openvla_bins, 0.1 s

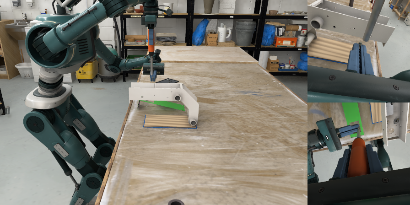R -11 -284 1218, 0 92 39, -4 39 -92, 29. L -4 -119 1297, -4 60 -80, -100 -2 4, 2. Base. Camera 560, 0 -92 -39

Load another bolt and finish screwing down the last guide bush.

130 129 129 128 128 128 1 128 128 128 128 128 128 0 128 128 128
